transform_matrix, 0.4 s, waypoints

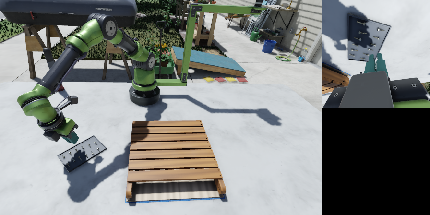R 374 -258 63, -30 11 -95, -34 -94 0, 7. Camera 838 10 551, -80 8 -60, 7 100 5
matrix: 0.891 -0.342 -0.300 0.374 -0.324 -0.940 0.111 -0.258 -0.320 -0.002 -0.948 0.063; gripper: 0.007

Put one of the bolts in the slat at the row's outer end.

matrix: 0.829 0.019 -0.559 0.387 0.015 -1.000 -0.012 -0.254 -0.559 0.001 -0.829 0.069; gripper: 0.009
